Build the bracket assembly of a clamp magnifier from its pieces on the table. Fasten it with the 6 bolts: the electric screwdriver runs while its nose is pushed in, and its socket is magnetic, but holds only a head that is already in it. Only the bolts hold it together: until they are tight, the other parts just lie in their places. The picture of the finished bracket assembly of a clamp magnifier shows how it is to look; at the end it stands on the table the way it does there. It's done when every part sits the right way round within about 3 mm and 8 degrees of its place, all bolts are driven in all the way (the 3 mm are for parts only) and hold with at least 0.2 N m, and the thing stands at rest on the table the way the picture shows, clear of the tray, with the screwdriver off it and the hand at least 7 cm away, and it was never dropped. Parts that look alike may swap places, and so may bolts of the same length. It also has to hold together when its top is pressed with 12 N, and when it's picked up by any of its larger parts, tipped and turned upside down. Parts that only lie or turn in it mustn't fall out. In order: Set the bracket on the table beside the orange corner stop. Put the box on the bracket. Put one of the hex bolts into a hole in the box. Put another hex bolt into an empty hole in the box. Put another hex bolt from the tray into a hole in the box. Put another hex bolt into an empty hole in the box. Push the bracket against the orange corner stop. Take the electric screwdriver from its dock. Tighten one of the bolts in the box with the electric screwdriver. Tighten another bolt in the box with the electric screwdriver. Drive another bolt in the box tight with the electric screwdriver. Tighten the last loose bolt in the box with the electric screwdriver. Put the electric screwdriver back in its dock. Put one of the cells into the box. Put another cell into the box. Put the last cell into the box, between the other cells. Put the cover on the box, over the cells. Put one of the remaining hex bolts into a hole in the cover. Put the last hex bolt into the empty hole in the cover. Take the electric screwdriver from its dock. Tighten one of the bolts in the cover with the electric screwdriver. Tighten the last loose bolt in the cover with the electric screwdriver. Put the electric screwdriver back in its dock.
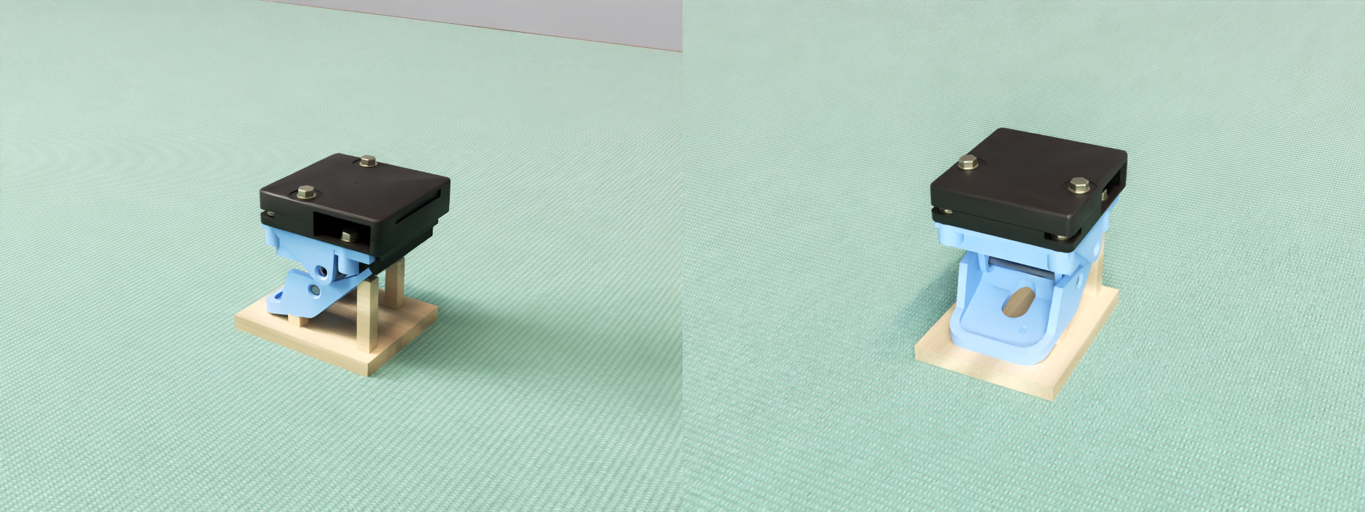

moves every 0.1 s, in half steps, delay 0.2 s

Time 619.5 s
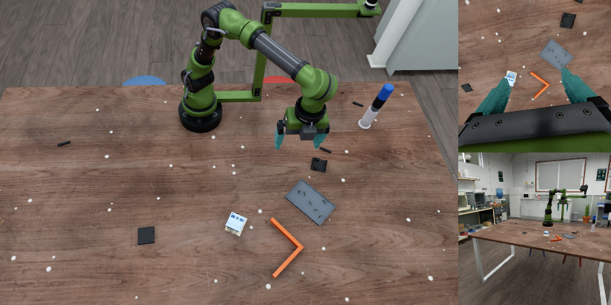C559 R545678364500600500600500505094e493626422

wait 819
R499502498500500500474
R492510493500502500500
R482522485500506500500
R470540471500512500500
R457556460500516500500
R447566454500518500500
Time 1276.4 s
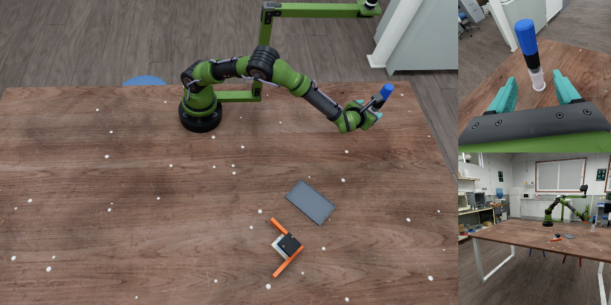C559 R624714424565547560568500426066e522648408

hold
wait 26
R504502503
R508504507
R516506516
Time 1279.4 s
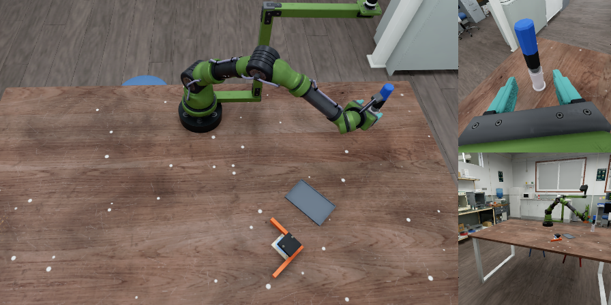C559 R624714424565547560568500426066e522648408

R525510525
R534512532
R538512536
R536510535e523522508
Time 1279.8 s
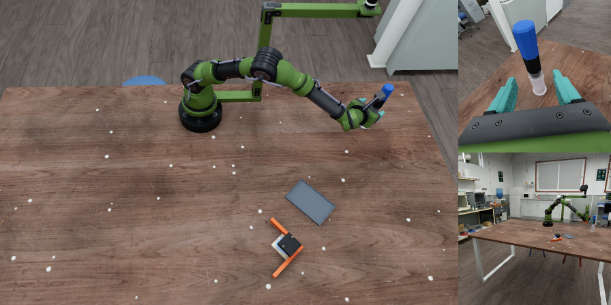C559 R629717429565547560568500426066e526651410

R532506528e516520500
R525504520
R518502515e507512496
R509500509
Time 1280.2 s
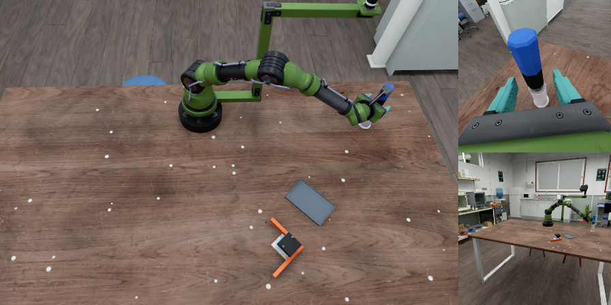C559 R636718435565547560568500426066e529655411

R505498504
hold
hold
hold
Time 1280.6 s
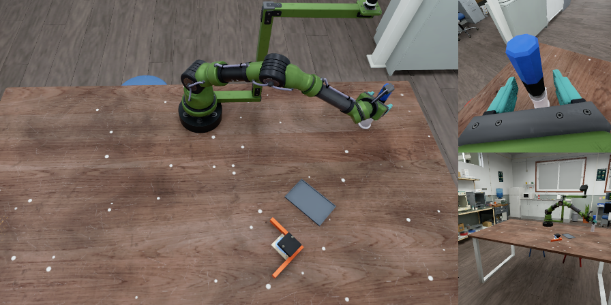C559 R638718437565547560568500426066e531657410

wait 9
R500500500500500500460
R500500500500500500460
R500500500500500500460
hold
R500500500500500500460
R500500500500500500461
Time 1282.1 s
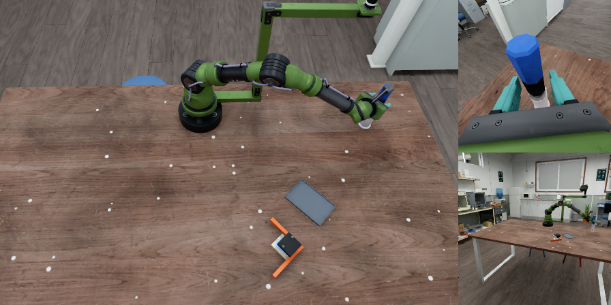C559 R638718437565547560568500426046e531657410

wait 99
R500498500
R502494499
R500482500
R500464500
